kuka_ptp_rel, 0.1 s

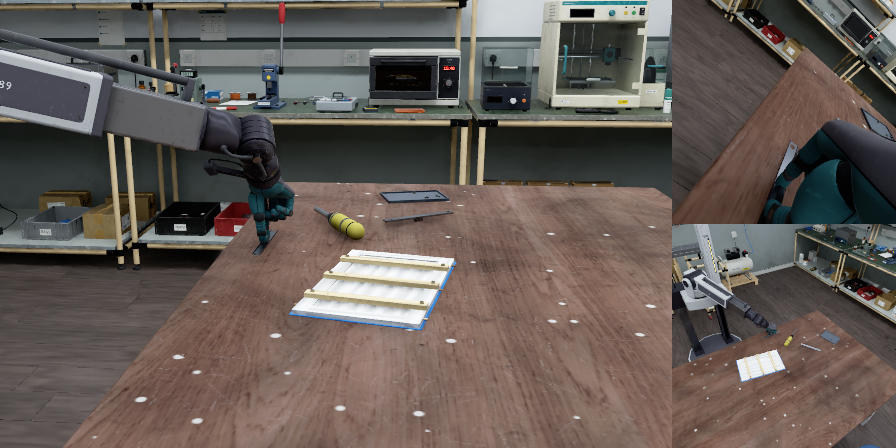R joints -27 74 132 37 -59 -74, 564 383 775, 0 0 -100, 6 100 0, 0, tips 15 33 121, 16 62 122, 7 33 73, -8 29 66, -17 31 58. Torso joints 645. Base. Camera 816 -974 1165, -8 96 -26, 100 8 0

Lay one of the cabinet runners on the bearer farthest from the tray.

PTP_REL {A1 -0.04, A2 0.16, A3 -0.6, A4 -0.06, A5 -0.10, A6 0.15}
